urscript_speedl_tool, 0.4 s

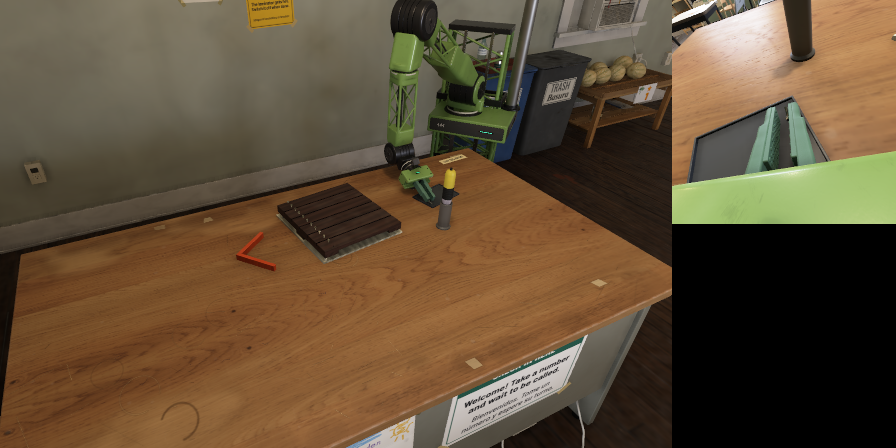R 331 862 1426, 41 39 -82, -90 0 -44, 13. Base. Camera 876, 0 56 83, 100 1 0

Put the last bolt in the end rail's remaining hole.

speedl(in_tool([-0.005, 0.000, 0.002, 0.00, 0.00, 0.00]), a=5)
rq_move(223)
set_base([0.000, 0.000, 0.000])
